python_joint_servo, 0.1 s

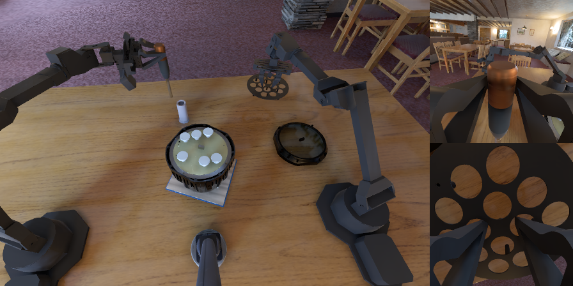R joints 16 48 37 0 95 38, 599 -311 107, 1 0 -100, 37 93 0, 34. L joints 23 19 79 91 61 83, 498 93 337, 11 -99 -6, -99 -11 1, 30. Head -6 54. Camera -87 -8 659, 59 -6 -81, -10 -99 0
right.servo_j([0.288, 0.834, 0.651, -0.001, 1.650, 0.670])
right.gripper.move(0.034)
left.servo_j([0.398, 0.331, 1.384, 1.583, 1.061, 1.449])
left.gripper.move(0.030)
head.move(-0.104, 0.942)

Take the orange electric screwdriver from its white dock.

right.servo_j([0.330, 0.810, 0.650, -0.002, 1.673, 0.483])
right.gripper.move(0.032)
left.servo_j([0.375, 0.205, 1.489, 1.566, 1.100, 1.468])
left.gripper.move(0.025)
